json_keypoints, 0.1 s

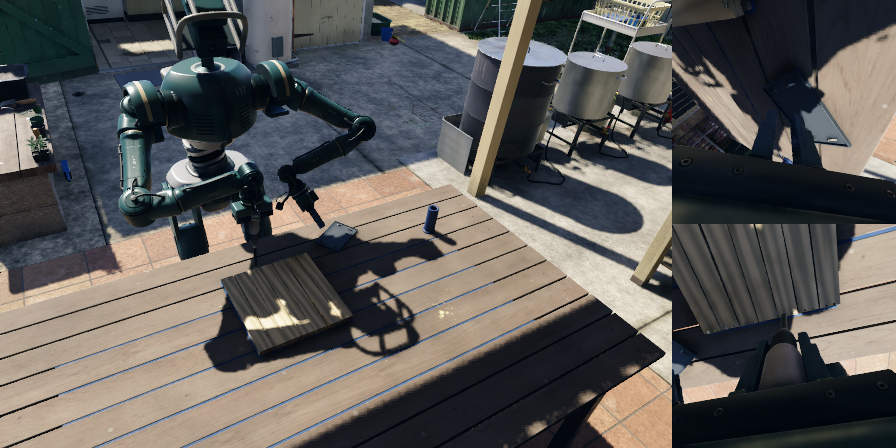R 379 -33 164, 1 0 -100, -6 -100 0, 34. L 322 244 65, 63 30 -72, -75 47 -45, 18. Base. Camera 1442 -494 1104, -64 46 -61, 54 84 6
{"right": {"points": [378.1, -33.4, 284.4, 381.1, -6.4, 164.4, 377.7, -60.3, 164.4]}, "left": {"points": [246.5, 207.4, 151.6, 307.1, 252.9, 56.6, 336.0, 234.7, 74.1]}, "base": [0.0, 0.0, 0.000]}

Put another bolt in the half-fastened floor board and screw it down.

{"right": {"points": [378.0, -33.3, 285.3, 380.7, -11.4, 165.3, 377.9, -55.4, 165.3]}, "left": {"points": [242.6, 247.2, 135.6, 304.8, 306.0, 48.8, 332.5, 275.4, 58.3]}, "base": [0.1, 0.1, 0.000]}
